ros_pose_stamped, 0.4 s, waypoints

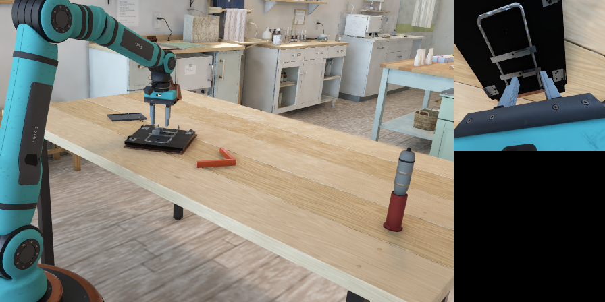R 727 187 824, -1 0 -100, -52 85 0, 44. Base. Camera -366 -1097 1297, 72 62 -32, 67 -74 7
pose: {position: {x: 0.7271, y: 0.1865, z: 0.8237}, orientation: {x: 0.272, y: -0.962, z: 0.001, w: 0.003}}
gripper: {position: 0.0445}
base: {forward: 0.0000, left: 0.0000, turn_left: 0.000}

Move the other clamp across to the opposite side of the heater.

pose: {position: {x: 0.7289, y: 0.1882, z: 0.8199}, orientation: {x: 0.272, y: -0.962, z: -0.002, w: 0.000}}
gripper: {position: 0.0415}
base: {forward: 0.0000, left: -0.0001, turn_left: 0.000}
